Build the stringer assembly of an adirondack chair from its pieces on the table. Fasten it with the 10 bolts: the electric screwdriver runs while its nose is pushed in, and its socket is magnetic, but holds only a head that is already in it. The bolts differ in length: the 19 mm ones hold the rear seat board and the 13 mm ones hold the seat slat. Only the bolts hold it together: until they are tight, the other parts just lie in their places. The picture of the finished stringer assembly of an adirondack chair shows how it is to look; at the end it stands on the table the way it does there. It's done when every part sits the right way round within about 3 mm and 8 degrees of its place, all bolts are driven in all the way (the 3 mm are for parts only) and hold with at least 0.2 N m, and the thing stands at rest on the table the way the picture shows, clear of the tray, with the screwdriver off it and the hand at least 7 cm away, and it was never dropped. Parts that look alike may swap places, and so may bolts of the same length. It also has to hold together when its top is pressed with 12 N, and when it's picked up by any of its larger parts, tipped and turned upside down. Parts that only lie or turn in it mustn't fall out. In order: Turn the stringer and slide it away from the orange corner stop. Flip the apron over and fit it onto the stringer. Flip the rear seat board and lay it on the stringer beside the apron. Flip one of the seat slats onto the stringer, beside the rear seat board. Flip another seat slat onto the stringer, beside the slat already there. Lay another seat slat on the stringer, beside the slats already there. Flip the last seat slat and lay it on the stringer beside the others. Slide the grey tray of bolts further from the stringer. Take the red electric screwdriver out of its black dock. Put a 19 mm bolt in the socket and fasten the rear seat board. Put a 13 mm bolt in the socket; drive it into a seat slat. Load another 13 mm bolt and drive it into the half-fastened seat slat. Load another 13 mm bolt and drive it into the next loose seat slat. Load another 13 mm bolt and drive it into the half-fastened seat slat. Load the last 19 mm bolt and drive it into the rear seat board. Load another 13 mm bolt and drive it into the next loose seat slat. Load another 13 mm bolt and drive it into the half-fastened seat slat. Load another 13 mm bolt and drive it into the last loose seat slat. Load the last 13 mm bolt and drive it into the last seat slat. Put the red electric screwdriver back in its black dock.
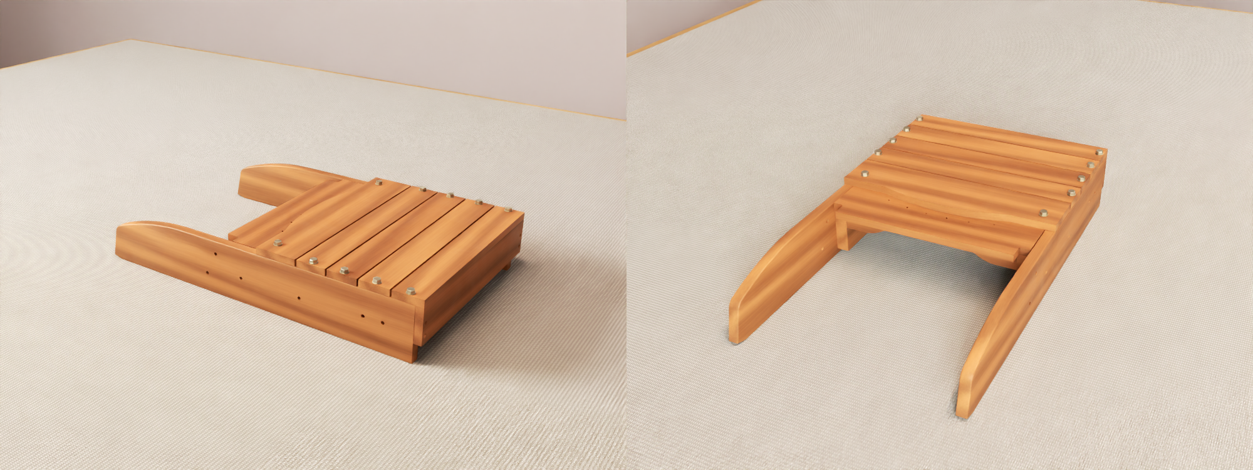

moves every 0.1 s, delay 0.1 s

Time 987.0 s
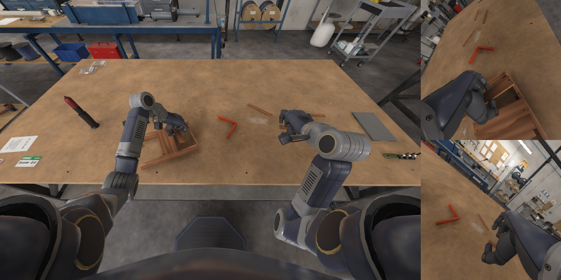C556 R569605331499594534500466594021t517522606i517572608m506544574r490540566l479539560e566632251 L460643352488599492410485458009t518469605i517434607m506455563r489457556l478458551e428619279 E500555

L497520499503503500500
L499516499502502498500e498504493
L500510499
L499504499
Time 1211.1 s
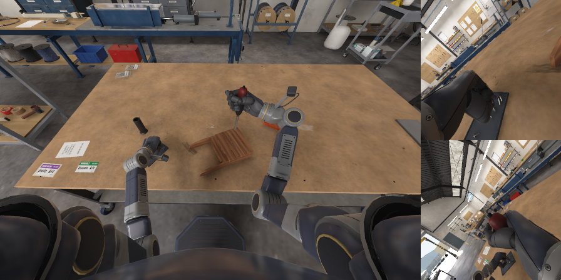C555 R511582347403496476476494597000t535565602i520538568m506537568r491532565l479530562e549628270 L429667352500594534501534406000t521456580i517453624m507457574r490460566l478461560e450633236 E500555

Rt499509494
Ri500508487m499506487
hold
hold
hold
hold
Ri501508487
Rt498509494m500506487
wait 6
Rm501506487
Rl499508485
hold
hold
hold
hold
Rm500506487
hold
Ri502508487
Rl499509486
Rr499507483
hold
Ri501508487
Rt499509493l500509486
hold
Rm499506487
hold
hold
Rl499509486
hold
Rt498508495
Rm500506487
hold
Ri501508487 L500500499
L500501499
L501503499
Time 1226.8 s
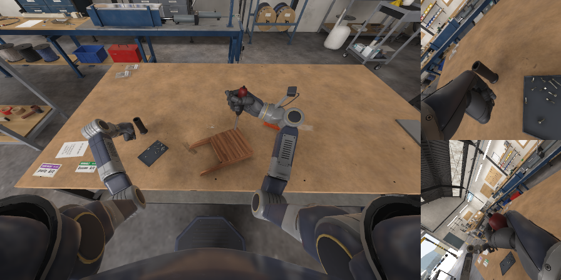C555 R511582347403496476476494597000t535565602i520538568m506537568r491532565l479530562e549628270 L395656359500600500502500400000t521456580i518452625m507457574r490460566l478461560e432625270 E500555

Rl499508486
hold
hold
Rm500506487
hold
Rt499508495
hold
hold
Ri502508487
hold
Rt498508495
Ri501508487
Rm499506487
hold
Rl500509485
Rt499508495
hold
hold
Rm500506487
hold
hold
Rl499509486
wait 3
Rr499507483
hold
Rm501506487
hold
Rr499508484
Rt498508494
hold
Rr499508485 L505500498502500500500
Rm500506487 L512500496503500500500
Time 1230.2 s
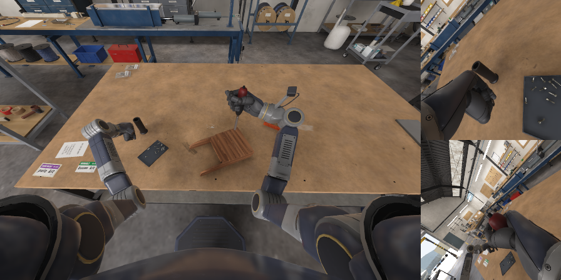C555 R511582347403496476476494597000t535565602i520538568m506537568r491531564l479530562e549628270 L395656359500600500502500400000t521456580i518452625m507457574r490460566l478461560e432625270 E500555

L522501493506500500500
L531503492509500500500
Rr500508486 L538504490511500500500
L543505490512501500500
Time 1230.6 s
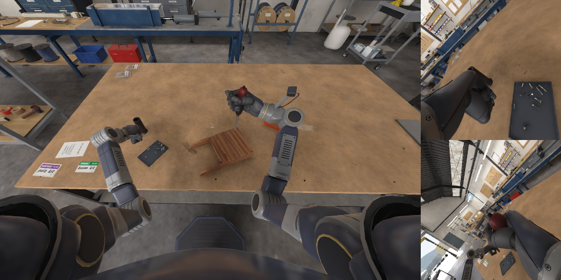C555 R511582347403496476476494597000t535565602i520538568m506537568r491531564l479530562e549628270 L406657357500599511502511401000t521456580i518452625m507457574r490460566l478461560e438630262 E500555

L544506490512501500500
L542506490512500500500
Rr499509486 L535508491510500499500
L527510492508500499500
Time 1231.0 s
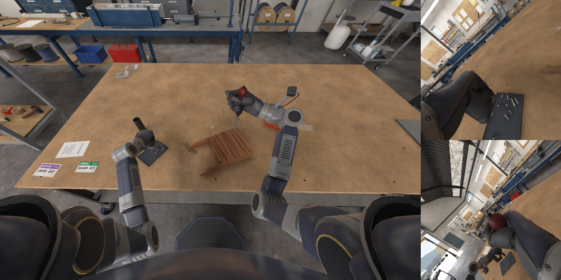C555 R511582347403496476476494597000t535565602i520538568m506537568r491532564l479530562e549628270 L424660354499596528501528404000t521456580i518452625m507457574r490460566l478461560e447633245 E500555

Ri500508487 L517512495505500500500
Rm499506487 L509514497
L502512499
Rt499507495i501508487r499509487 L500507499
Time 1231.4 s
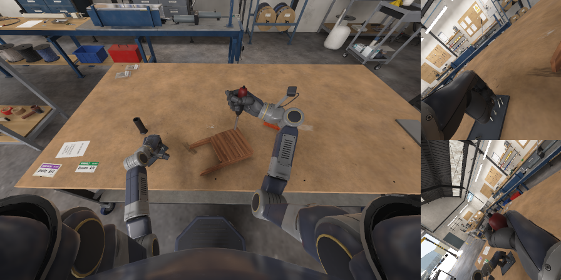C555 R511582347403496476476494597000t535565602i520538568m505537568r491532565l479530562e549628271 L430665353500594534501534406000t521456580i518452625m507457574r490460566l478461560e450633237 E500555

L499503499501500500500
hold
Rt499507496m500506487
L500499499
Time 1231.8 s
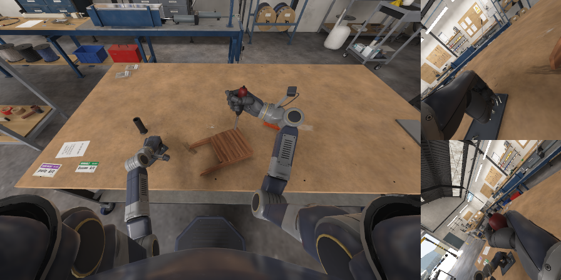C555 R511582347403496476476494597000t535565602i520538568m506537568r491533565l479530562e549628271 L430666353500594534501534406000t521456580i518452625m507457574r490460566l478461560e450633236 E500555

hold
Rt499508495r500508485
hold
Rm501506487
hold
L500500499
L501502499
Ri502508487 L501504498
L501506498
Rr499507484 L500507498
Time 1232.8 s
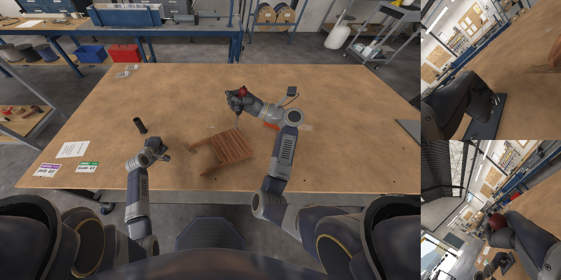C555 R511582347403496476476494597000t535565602i520538568m506537568r491533565l479530562e549628270 L431668353500594534501534406000t521456580i518452625m507457574r490460566l478461560e450633236 E500555

Rm500506487 L500506499
L500504499500500500500
Ri501508487 L500502499
L500502499
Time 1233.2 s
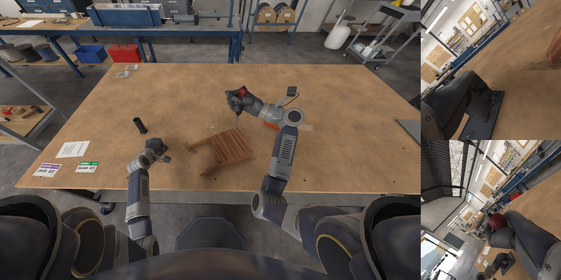C555 R511582347403496476476494597000t535565602i520538568m506537568r491532565l479530562e549628270 L431670353500594534501534406000t521456580i518452625m507457574r490460566l478461560e450633236 E500555

L500503499
L501504499i499500500
hold
Rm499506487
L501504499
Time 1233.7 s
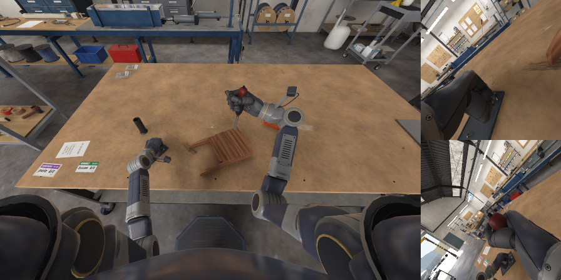C555 R511582347403496476476494597000t535565602i520538568m506537568r491532565l479530562e549628271 L431670353500594535501535406000t521456580i517452624m507457574r490460566l478461560e450633236 E500555

L502504499
hold
hold
Rt498509494
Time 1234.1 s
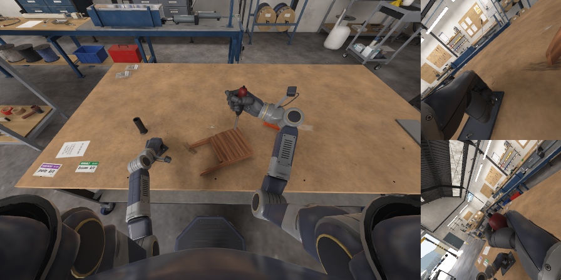C555 R511582347403496476476494597000t535565602i520538568m505537568r491532565l479530562e549628271 L431670353500594535501535406000t521456580i517452625m507457574r490460566l478461560e450633236 E500555

Rm500506487 L499504498
Rr500507483 L498504498i500499500
Ri501508487 L498504498
L497504498
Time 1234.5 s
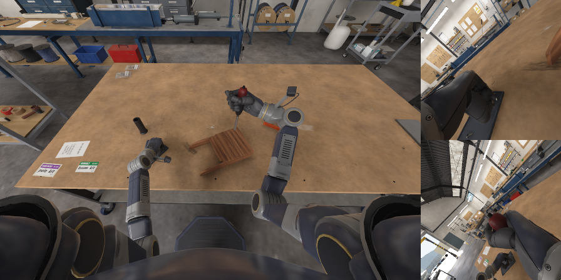C555 R511582347403496476476494597000t535565602i520538568m505537568r491532565l479530562e549628271 L431670353500594535501535406000t521456580i517452625m507457574r490460566l478461560e450633236 E500555

L497503498i499498501
Rr499508485 L497503498
hold
L498503498
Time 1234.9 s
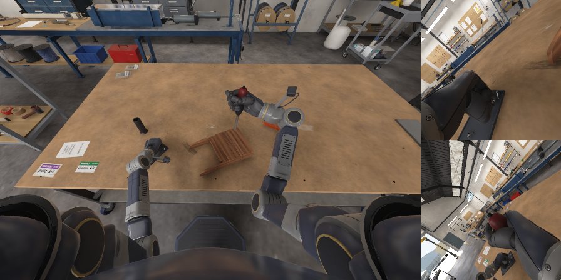C555 R511582347403496476476494597000t535565602i520538568m505537568r491531564l479530562e549628271 L430671353500594535501535406000t521456580i517453624m507457574r490460566l478461560e450633236 E500555

Rm501506487
Rr499509486
L500501499
L501498499
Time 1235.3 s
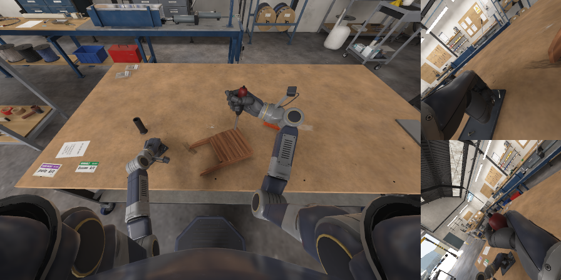C555 R511582347403496476476494597000t535565602i520538568m506537568r491531564l479530562e549628271 L429671353500594535501535406000t521456580i517452625m507457574r490460566l478461560e450633236 E500555

Rt499509494 L500493499
L497487498i500499500
Rm500506487 L492483496i500499500
L485483494i500499500
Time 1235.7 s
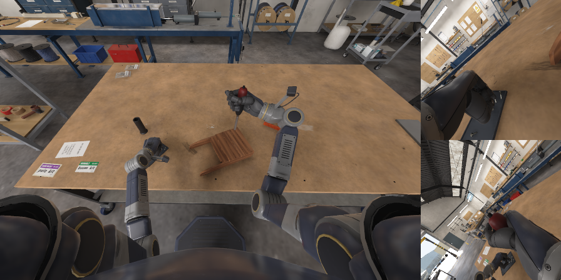C555 R511582347403496476476494597000t535565602i520538568m506537568r491531564l479530562e549628270 L429668352500594534501534406000t521456580i517452624m507457574r490460566l478461560e450633236 E500555

Rr500509487 L482484493i500498501
L485488494i500498501
L490493496
hold
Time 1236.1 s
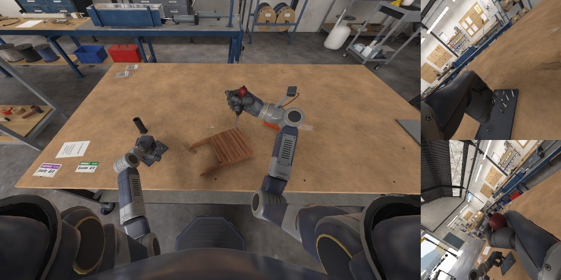C555 R511582347403496476476494597000t535565602i520538568m506537568r491532565l479530562e549628271 L422662350500594534501534406000t521456580i518453624m507457574r490460566l478461560e450633237 E500555

hold
Rr499509487 L500499499
Ri500508487
Rm499506487
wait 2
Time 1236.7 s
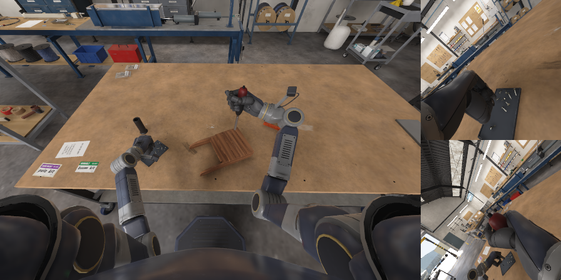C555 R511582347403496476476494597000t535565602i520538568m506537568r491532565l479530562e549628271 L421661350500594534501534406000t521456580i518452625m507457574r490460566l478461560e450633237 E500555

Rr499508486
hold
Ri501508487m500506487
Rt498509494
Rr499508485
hold
hold
Rl500509486
Ri502508486m501506487
hold
hold
Rr500508485
hold
Ri501508487l499509486
hold
Rm500506487r499507484
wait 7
Rt499509493r499509486
Rm499506487
hold
hold
hold
Rt499508495r500509487
hold
Rm500506487
Lt500499503i499496501
Lt499502520i498481504
Rr499509487 Lt496521539i497460503
Rt498508495 Lt495545540i498450499l501500500
Lt496549524i500459495
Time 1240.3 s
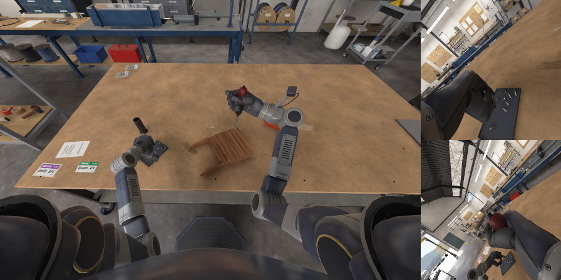C555 R511582347403496476476494597000t535565602i520538568m505537568r491532564l479530562e549628271 L421661350500594534501534406000t520459600i516435628m507457574r490460566l478461560e450633237 E500555

Rm501506487 Lt498535506l501500500
Lt499518498
Lt499509498i500494498
hold
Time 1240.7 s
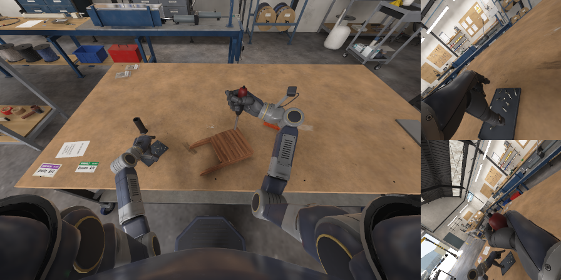C555 R511582347403496476476494597000t535565602i520538568m506537568r491532565l479530562e549628270 L421661350500594534501534406065t516508624i516399625m507457574r490460566l478461560e450633237 E500555

Lt500490501i500506500
Li499512500
Lt500487501
Rm500506487 Lt500491497i500511491
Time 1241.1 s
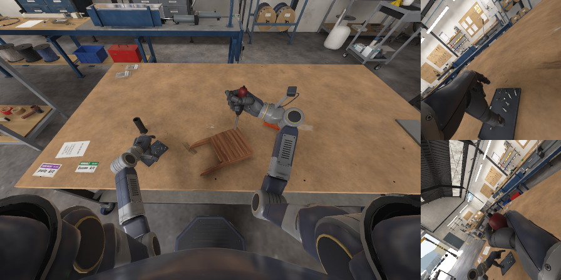C555 R511582347403496476476494597000t535565602i520538568m506537568r491532565l479530562e549628270 L421661350500594534501534406058t515504625i515405626m507457574r490460566l479461560e450633237 E500555

Rr499509488 Lt500490490i501513482
Lt500488483i501511484
Lt500490485i501509490
Lt501488490i501510498
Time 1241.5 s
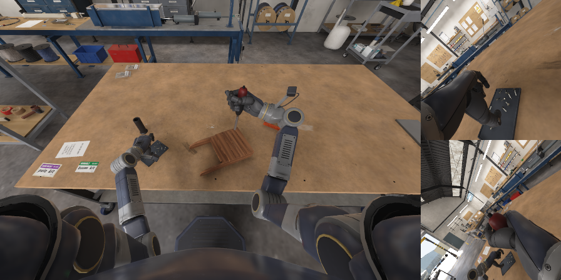C555 R511582347403496476476494597000t535565602i520538568m506537568r491532565l479530562e549628270 L421661350500594534501534406035t516490616i516422610m507457574r490460566l479461560e450633237 E500555

Lt501489497i501512500
Rr499508486 Lt501490499i501512500
Rm499506487 Lt501491500i501511500
Li501505500
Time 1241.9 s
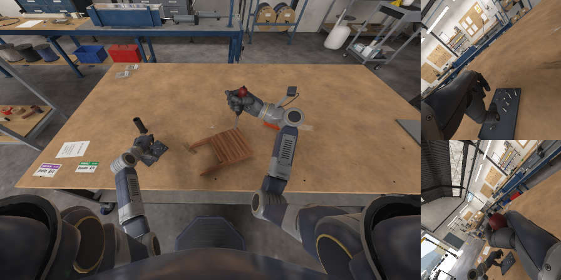C555 R511582347403496476476494597000t535565602i520538568m506537568r491533566l479530562e549628270 L421661350500594534501534406016t517476607i517434608m507457574r490460566l479461560e450633237 E500555

Lt501496500i501504500
Lt500494500
Lt500501498i501505498
Lt501492495i502511494m500500498r500500498l500500498
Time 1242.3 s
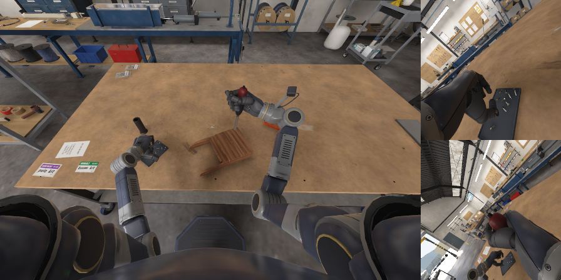C555 R511582347403496476476494597000t535565602i520538568m505537568r491533565l479530562e549628270 L421661350500594534501534406005t518469607i519441608m507457574r490460566l479461560e450633237 E500555

Rm500506487r499508485 Lt502485491i503516489m500500497r500500497l501500497
Lt501486494i502512493m500500497
Lt499506504i498491505m500500502r500500502l500500502
Lt499503503m500500502r500500502l500500502
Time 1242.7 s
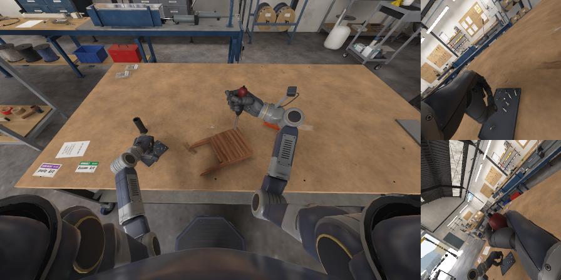C555 R511582347403496476476494597000t535565602i520538568m505537568r491532565l479530562e549628270 L421661350500594534501534406000t518462603i520450603m507457571r490460563l479461557e450633237 E500555

hold
Lt500500501m499500501r500500501l500500501
Rm501506487
hold
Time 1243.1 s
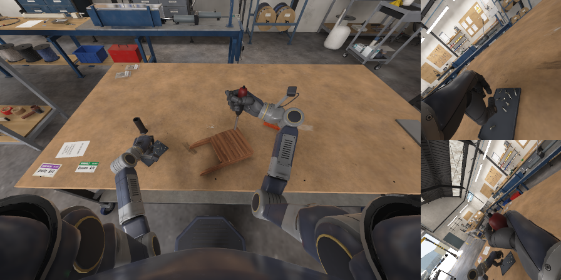C555 R511582347403496476476494597000t535565602i520538568m505537568r491532565l479530562e549628270 L421661350500594534501534406000t517465606i518442607m506457574r490460566l479461559e450633237 E500555

Rr500508485 L499501500499502500500
L498502502497505499500
L495504506494510499500
L493508509490515499500e489498539
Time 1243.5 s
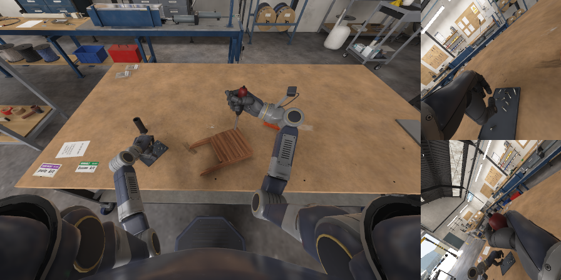C555 R511582347403496476476494597000t535565602i520538568m506537568r491532564l479530562e549628271 L421662350502595531496531405000t518465606i519442608m506457574r490460566l478461560e449633239 E500555

L492510512487519499500
L493511514485522499500
Rm500505487 L490510513486522500500
L493508511488520500500
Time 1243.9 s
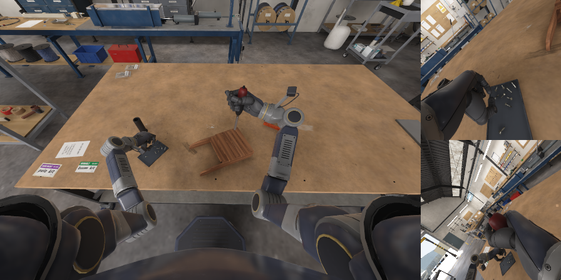C555 R511582347403496476476494597000t535565602i520538568m506537568r491532564l479530562e549628270 L417667355510599509468512406000t518465606i519442608m506457574r490460566l478461560e442631259 E500555

L495506508490515501500
L496504505494509501500
L499501502497504501500
Rr499509487
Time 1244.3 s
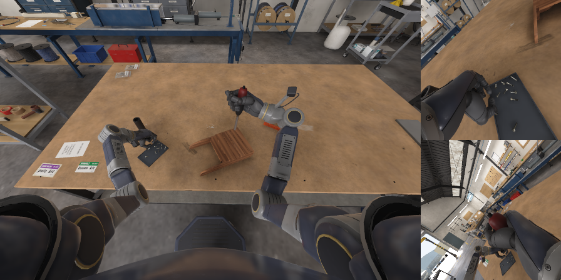C555 R511582347403496476476494597000t535565602i520538568m506537568r491532564l479530562e549628270 L415670358510599495450500413000t518465606i519442608m506457574r490460566l478461560e434624273 E500555

hold
Rm499506487
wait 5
Rm500506487
hold
hold
hold
Rr499509488
hold
Rm501506487
hold
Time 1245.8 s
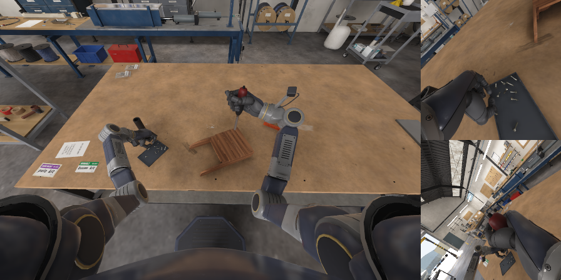C555 R511582347403496476476494597000t535565602i520538568m506537568r491532565l479531562e549628270 L415670358509599494450500413000t518465606i519442608m506457574r490460566l478461560e433624274 E500555

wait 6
Ri500508488m500505487
hold
hold
hold
Ri501508487
Rt499508495
hold
hold
hold
hold
Ri502508487
Rt499508494m500506487
hold
hold
hold
hold
L503501497
L507502495
Ri501508487 L511504493500499500500
L514506492
L513509492500499500500
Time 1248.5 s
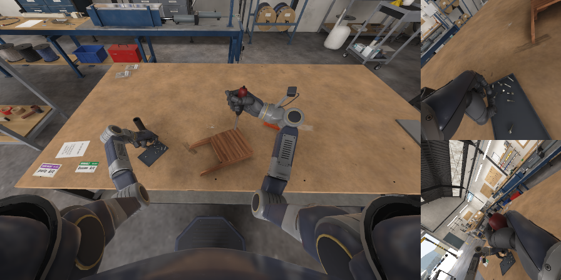C555 R511582347403496476476494597000t535565602i520538568m506537568r491532565l479531562e549628270 L418671357509599494450500413000t518465606i519442608m506457574r490460566l478461560e435625272 E500555

Rm499505487 L509509494
L505507497
L502506499
L501504499
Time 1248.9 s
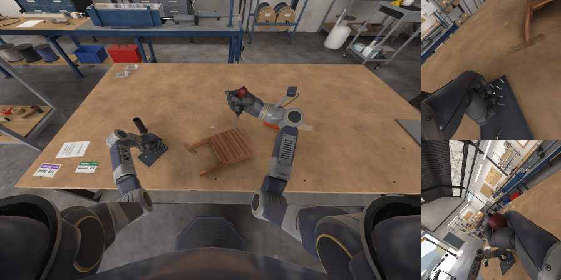C555 R511582347403496476476494597000t535565602i520538568m505537568r491532565l479531562e549628270 L422675355509599494451499413000t518465606i519442608m506457574r490460566l478461560e437627268 E500555

L500503498
Rt499508495
Rm500506487 Lt500501501
Li500499502
Lt500501502i499499502
hold
Lt500499500i499500500
Rt498508495m501505487 Lt500497499i500503499m500500498r500500498l500500498
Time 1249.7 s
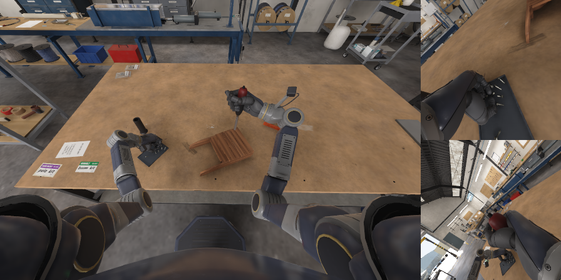C555 R511582347403496476476494597000t535565602i520538568m505537568r491532565l479531562e549628271 L422676355509599495451500413000t518464606i518442607m506457574r490460566l478461560e437627269 E500555

Lt501495498i501505498m501500497r500500497l501500497
hold
Lm500500497r500500497l501499497
L501502498t500498500m500500497r500500497
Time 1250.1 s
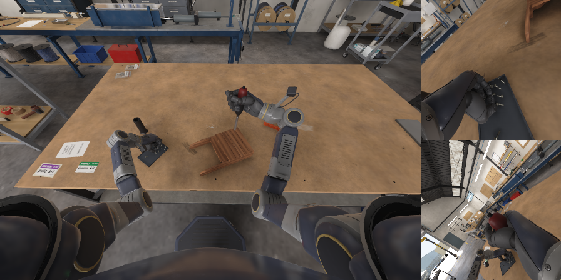C555 R511582347403496476476494597000t535565602i520538568m506537568r491532565l479531562e549628270 L422676355509599495451500413000t518460604i519446605m507457571r490460563l479461557e437627268 E500555

Li500502500m500500497l500500498
L501502498500500500500t500498500m500500497r500500497l500500498
Lt500497499m500500497l500500498
Rm500506487 Li500503500m500500497r500499497l500499498
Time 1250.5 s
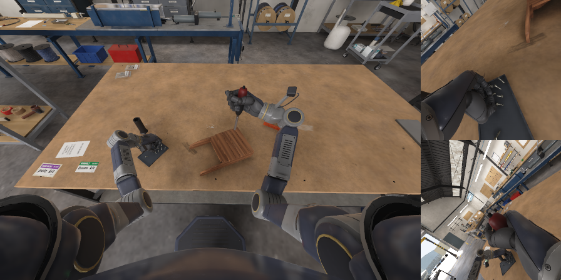C555 R511582347403496476476494597000t535565602i520538568m506537568r491532565l479531562e549628270 L422676355509599495451500413000t518460605i519446606m507457567r491460560l479460554e438627268 E500555

Lm500500497l500499498
Lm500499498l500499498
Lm500499498r499499499
L500502498m500499499r499499499l500499499
L500500498m500499499
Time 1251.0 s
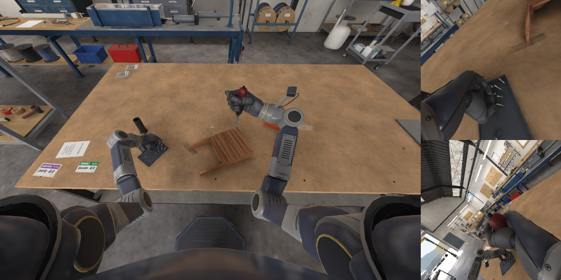C555 R511582347403496476476494597000t535565602i520538568m506537568r491532565l479531562e549628270 L422676355509599495451500413000t518460605i519447606m507456564r490459557l478459552e437627268 E500555

L500497498r500499499
Rl499508485 L500494498t500496499
L500491499i500503498r500499499
Rm499505487 L501492499i501504498
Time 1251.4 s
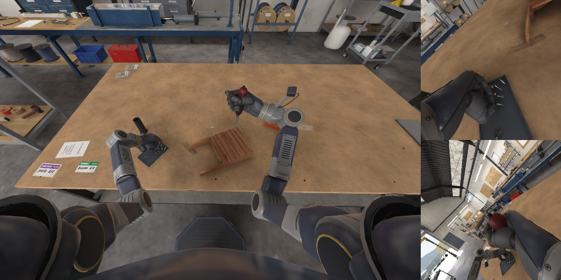C555 R511582347403496476476494597000t535565602i520538568m506537568r491532565l479530562e549628270 L422675355509599495451500413000t518460605i519447607m507455563r490458556l478458551e438627268 E500555

L501495499t501496498
L500498499
L500499499t500496498
Ri501508487l500509485
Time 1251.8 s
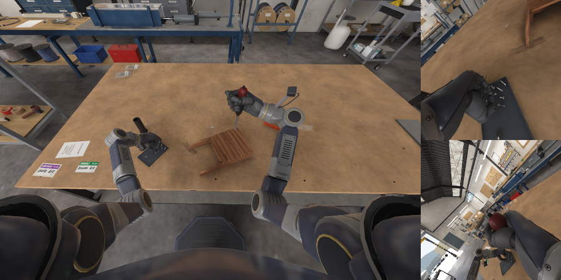C555 R511582347403496476476494597000t535565602i520538568m505537568r491532565l479530562e549628270 L422673355509599495451500413000t518459605i519447607m507455563r490457556l478458551e438627268 E500555

hold
Rm500506487
hold
Rr500509488
L500499499500499500500
Rt499508494 L500499497500497500500
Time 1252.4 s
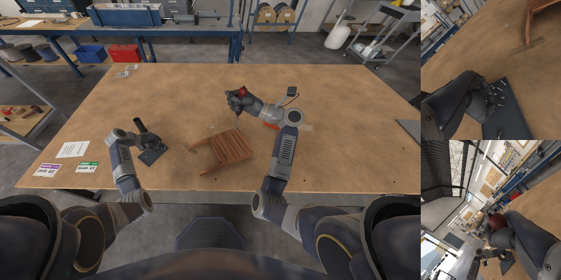C555 R511582347403496476476494597000t535565602i520538568m505537568r491532565l479530562e549628270 L422673355509599494451500413000t518459605i519447607m507455563r490457556l478458551e438627268 E500555

Rm501505487 L499499495500493500500
L498499492500488500500
Rl499509486 L497499490500485500500
Rr499508487 L497499488500483500500
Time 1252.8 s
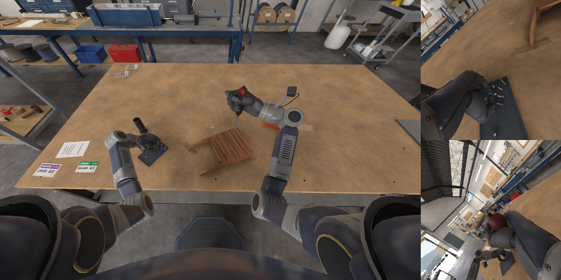C555 R511582347403496476476494597000t535566602i520538568m506537568r491532565l479530562e549628270 L421673353510599495461500408000t518459605i519447607m507455563r490457556l478458551e440629265 E500555

L497499488500482500500
L497499488500482500500
L497499488500482501500
Rt499508495m500506487 L497500488500482501500
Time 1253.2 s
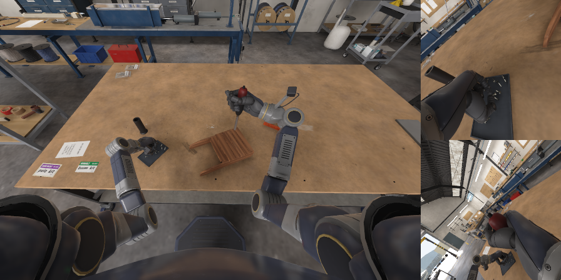C555 R511582347403496476476494597000t535566602i520538568m506537568r491532565l479530562e549628270 L420673348511599498487500401000t518459605i519447607m507455563r490457556l478458551e444632256 E500555

Rr499508486 L498500488500482500500
Rl500509486 L497500488500482500500
L497500489500483500500
Rt498508495 L497501489500484500500
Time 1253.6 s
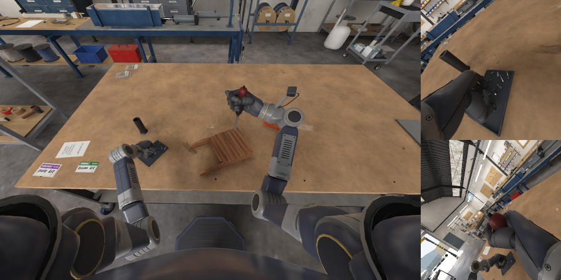C555 R511582347403496476476494597000t535565602i520538568m506537568r491532565l479530562e549628270 L418673343511599501514500401000t518459605i519447607m507455563r490457556l478458551e447633247 E500555

L498502491500486500500
L499504494500490500500
L500506496500495500500
Rr499508486l499509486 L500505497
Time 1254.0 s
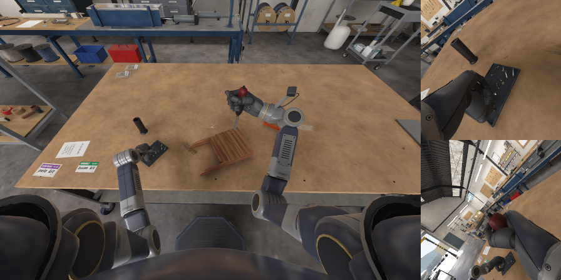C555 R511582347403496476476494597000t535565602i520538568m506537568r491532565l479530562e549628271 L417674340510599503534500406000t518459605i519447607m507455563r490457556l478458551e449633242 E500555

Rm499506487 L500503498
L500501499
Rr499508486
hold
